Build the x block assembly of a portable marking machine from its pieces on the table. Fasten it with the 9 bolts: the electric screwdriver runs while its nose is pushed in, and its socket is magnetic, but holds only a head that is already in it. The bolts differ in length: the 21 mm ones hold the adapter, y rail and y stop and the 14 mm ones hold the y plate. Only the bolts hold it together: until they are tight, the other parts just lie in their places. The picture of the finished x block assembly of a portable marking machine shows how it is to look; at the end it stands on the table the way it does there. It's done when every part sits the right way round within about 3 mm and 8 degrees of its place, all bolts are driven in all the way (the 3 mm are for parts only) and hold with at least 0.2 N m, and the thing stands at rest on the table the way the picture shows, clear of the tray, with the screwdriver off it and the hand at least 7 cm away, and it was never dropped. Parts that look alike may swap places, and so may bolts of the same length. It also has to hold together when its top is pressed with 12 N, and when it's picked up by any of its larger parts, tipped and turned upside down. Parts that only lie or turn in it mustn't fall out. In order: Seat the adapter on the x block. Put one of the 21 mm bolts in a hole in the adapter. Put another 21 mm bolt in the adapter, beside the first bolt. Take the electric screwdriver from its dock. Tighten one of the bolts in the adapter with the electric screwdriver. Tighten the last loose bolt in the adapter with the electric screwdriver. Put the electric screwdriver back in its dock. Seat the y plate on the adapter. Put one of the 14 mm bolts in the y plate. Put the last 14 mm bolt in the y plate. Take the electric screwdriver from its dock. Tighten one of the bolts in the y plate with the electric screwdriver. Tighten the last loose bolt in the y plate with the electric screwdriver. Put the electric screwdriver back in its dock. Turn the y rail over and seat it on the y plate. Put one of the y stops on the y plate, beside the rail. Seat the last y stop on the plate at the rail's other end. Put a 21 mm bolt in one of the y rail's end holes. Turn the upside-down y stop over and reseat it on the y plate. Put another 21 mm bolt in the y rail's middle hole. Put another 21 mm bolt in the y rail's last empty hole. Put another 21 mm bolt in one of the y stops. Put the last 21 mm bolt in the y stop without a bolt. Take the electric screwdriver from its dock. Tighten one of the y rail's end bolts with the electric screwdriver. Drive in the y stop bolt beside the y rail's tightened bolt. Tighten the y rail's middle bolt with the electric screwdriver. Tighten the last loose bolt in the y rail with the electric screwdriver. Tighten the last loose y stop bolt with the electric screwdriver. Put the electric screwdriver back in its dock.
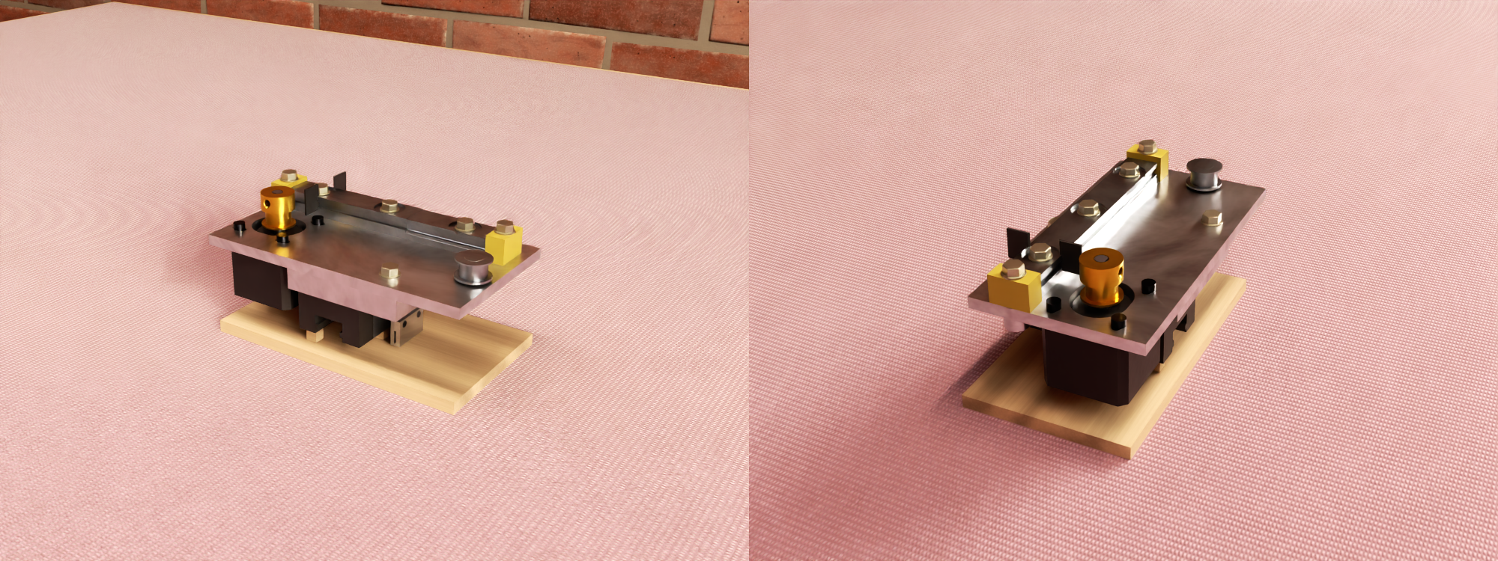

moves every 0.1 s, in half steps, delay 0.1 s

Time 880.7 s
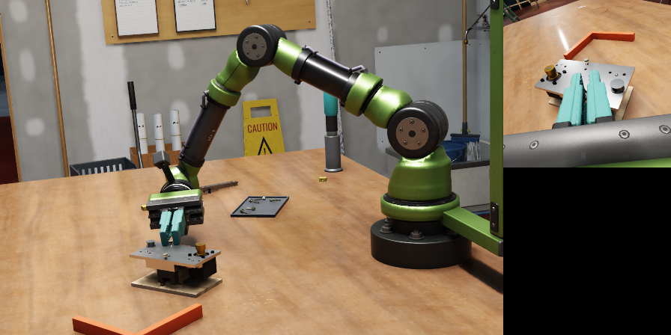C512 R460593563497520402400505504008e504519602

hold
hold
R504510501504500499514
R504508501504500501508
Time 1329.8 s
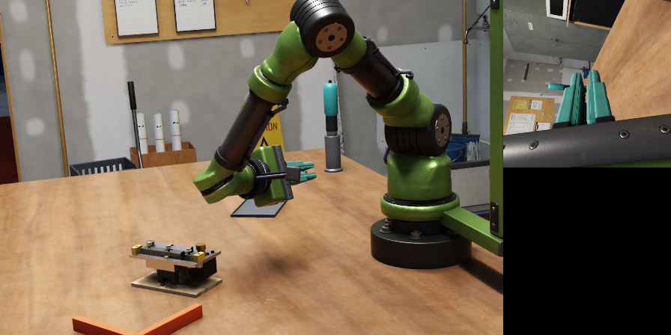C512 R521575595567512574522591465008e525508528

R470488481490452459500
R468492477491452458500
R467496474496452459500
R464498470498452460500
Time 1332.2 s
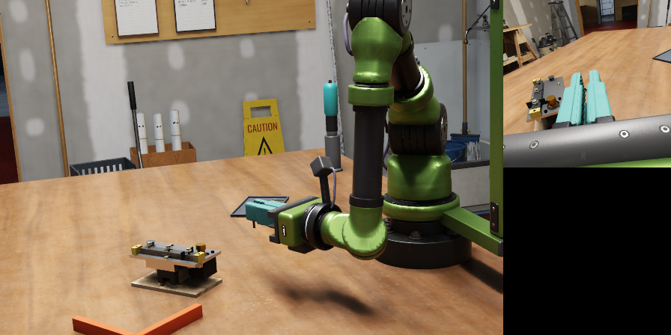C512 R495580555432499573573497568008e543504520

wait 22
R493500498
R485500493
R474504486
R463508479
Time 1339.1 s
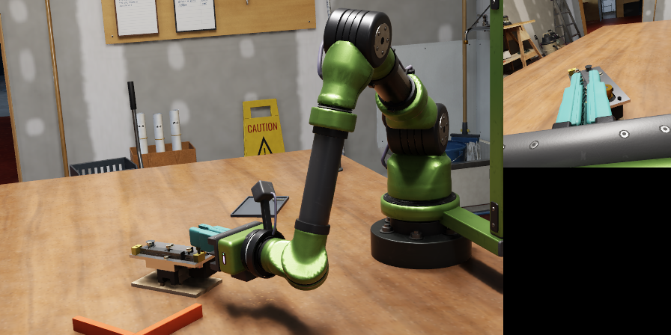C512 R473586543432500573573498568008e535513517

hold
R500502500
hold
R500502500
hold
R500504500
hold
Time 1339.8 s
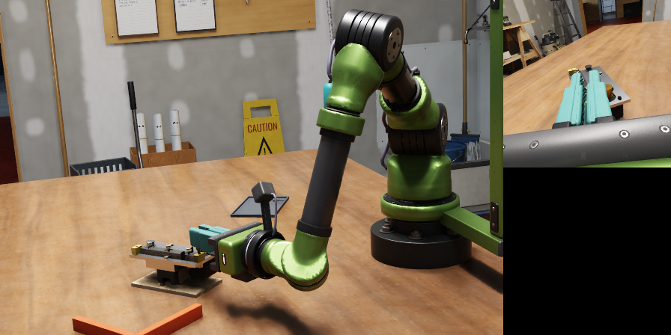C512 R473586543432500573573498568008e538514514

hold
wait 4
Re514504491
hold
hold
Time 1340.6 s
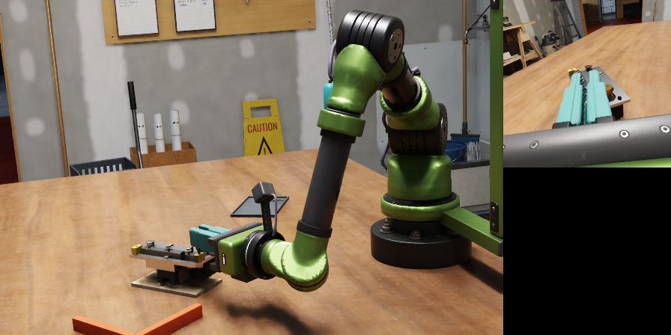C512 R473586543432500574574498568008e539514514

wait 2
R500502500
R500500500
R500498500500500500500
R500498500503500501500
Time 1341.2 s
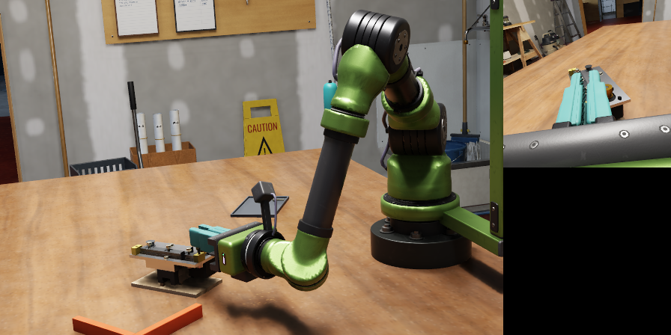C512 R473586543432500573573498568008e540514513

R500500500505500502500
R500502500503500501500
hold
R500502500
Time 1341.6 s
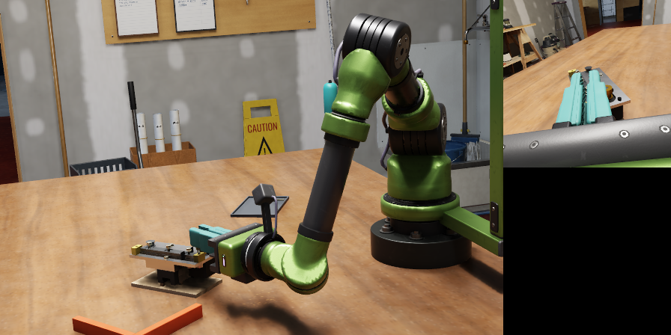C512 R473586543432498573573497568008e540515512

hold
R500504500
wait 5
Re521508486
hold
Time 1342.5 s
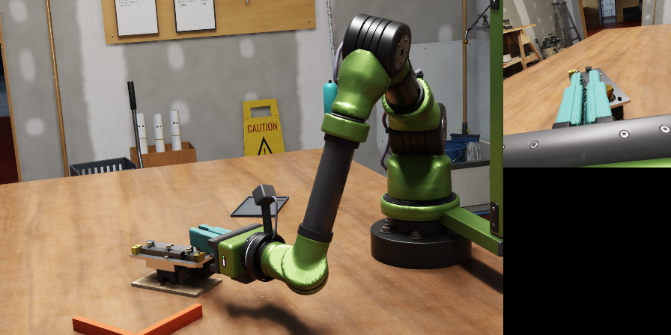C512 R473586543432498574574498568008e540516512

hold
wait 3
R500500500
R500498500
R500498500497500499500
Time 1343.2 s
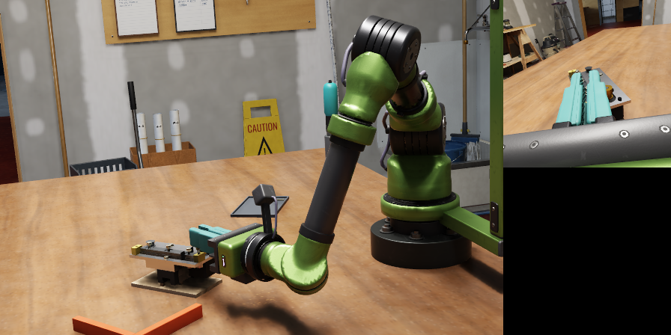C512 R473586543432498573573498568008e543516511

R497500499497500497500
R497502499
hold
R500502500
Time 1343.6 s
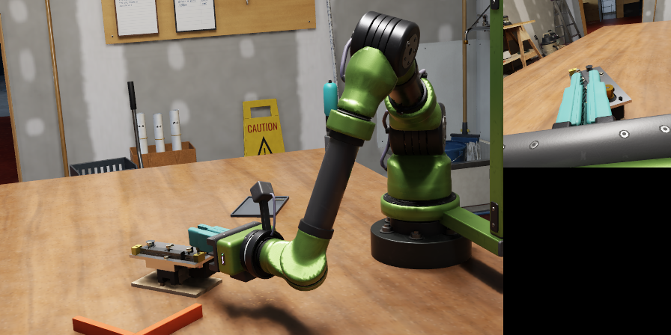C512 R473586543432500573573497568008e543515512

R500504500
hold
hold
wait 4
Re516506490
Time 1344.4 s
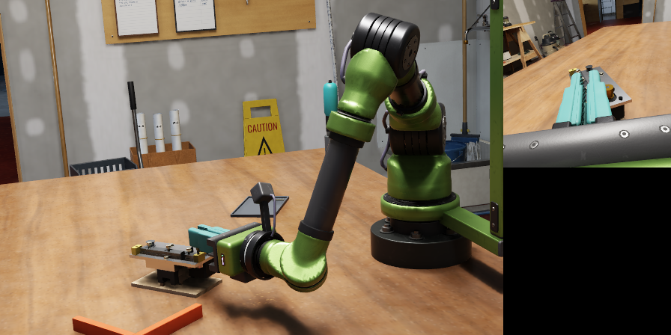C512 R473586543432500574573498568008e543516511

hold
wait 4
R500502500
R500500500
R503498501
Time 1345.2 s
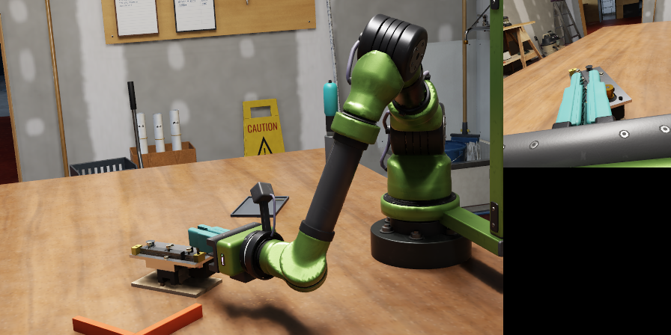C512 R473586543432500574573498568008e545516510

hold
R503498501503500501500
R503500501
hold
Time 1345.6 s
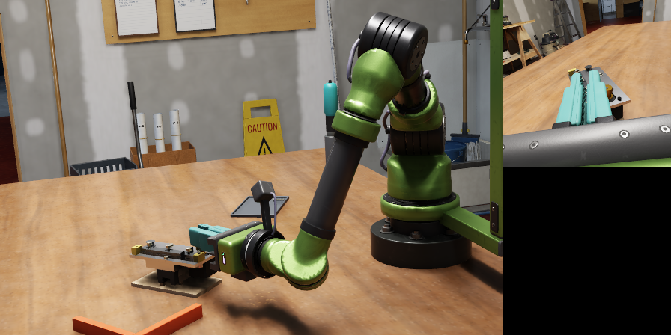C512 R473585543432500573573497568008e545516510

R500502500
R500502500
R500504500
hold
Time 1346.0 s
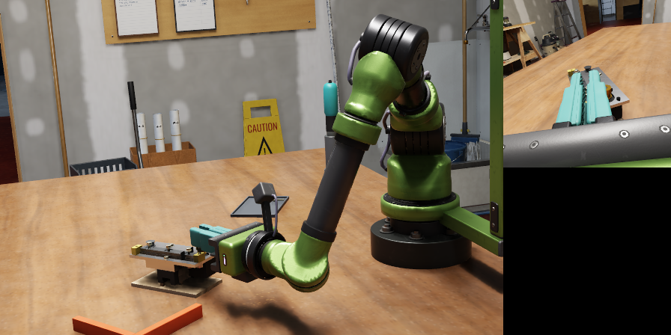C512 R473586543432499573573497568008e545516510

hold
hold
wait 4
Re516508490
hold
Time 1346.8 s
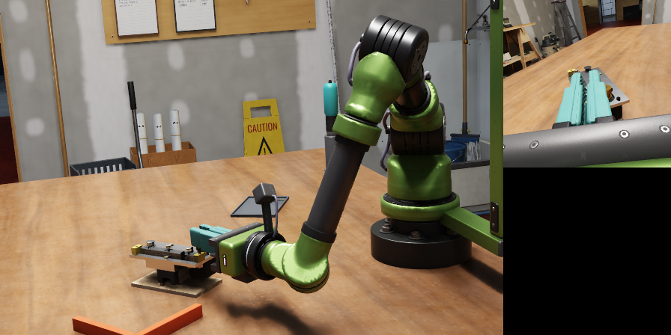C512 R473586543432499574574497568008e545517510

hold
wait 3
R500500500
R499498498
R499498496498500501500
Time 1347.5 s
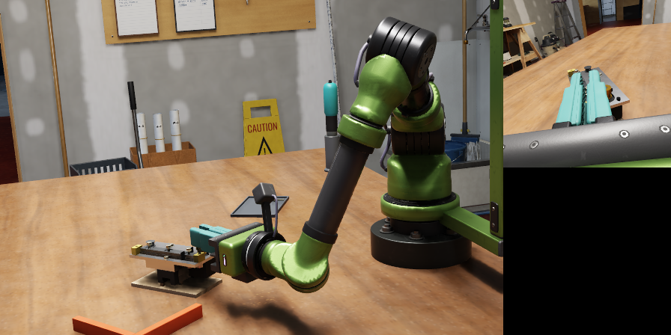C512 R473586543432499573573497568008e547518508

hold
R500502500
R500504500
hold
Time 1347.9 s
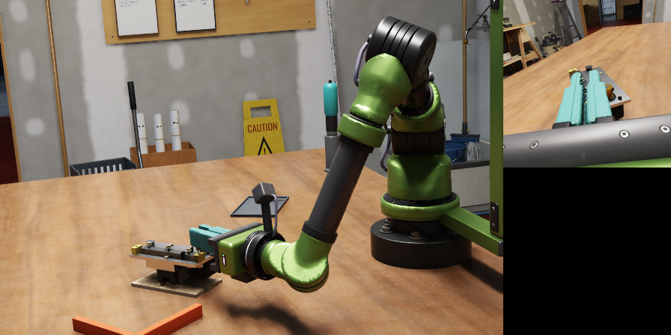C512 R473586543432499573573498568008e547517509

hold
R500504500
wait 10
R500502500
R500500500
R502498499
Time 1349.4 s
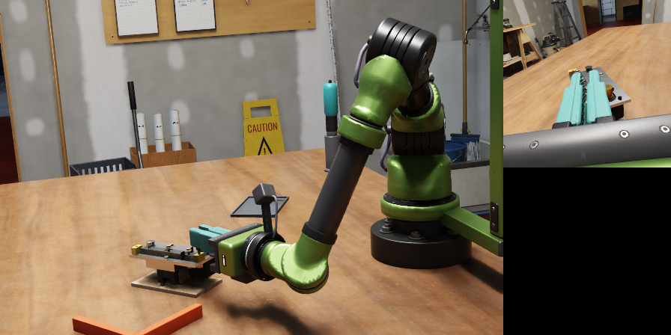C512 R473586543432499573574498568008e547518508

R503498501497500499500
R503502501
hold
hold
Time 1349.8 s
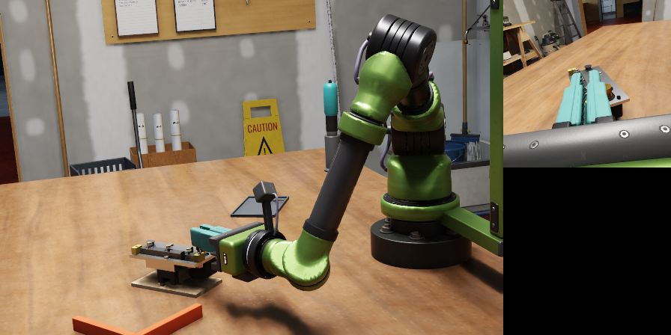C512 R473586543432500573573499568008e547517509

R500504500
hold
R500504500500500500500
hold
hold
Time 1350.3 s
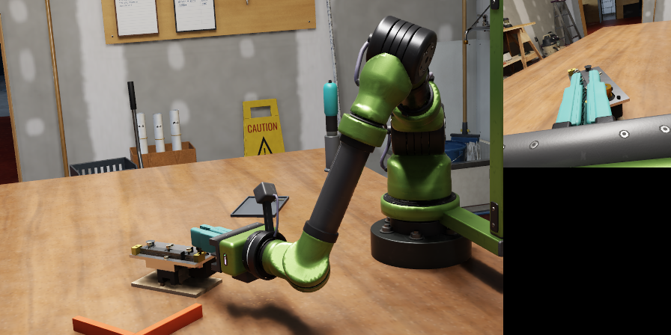C512 R473586543432499574574499568008e547517509

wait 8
R500500500
R498498501
hold
R496500501
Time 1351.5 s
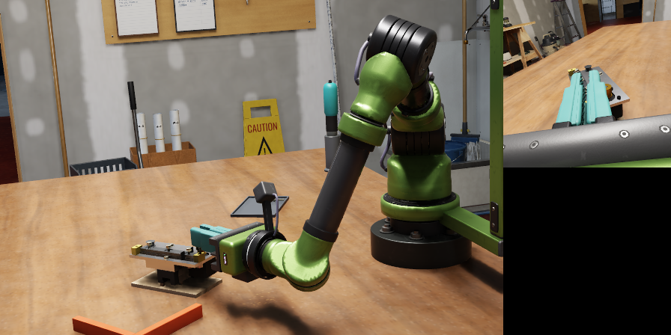C512 R473586543432500573573499568008e547517509

R496500501503500501500
hold
hold
R500502500
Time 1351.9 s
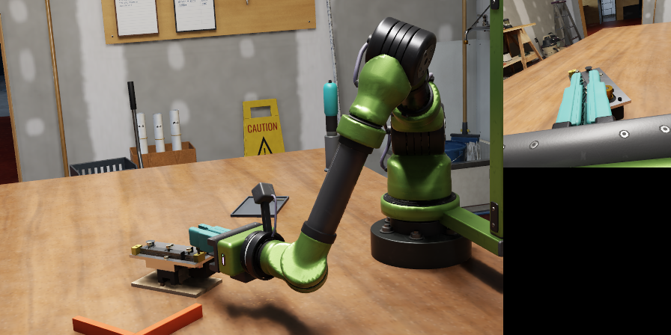C512 R473586543432499574574498568008e547518508

R500504500
hold
R500504500
hold
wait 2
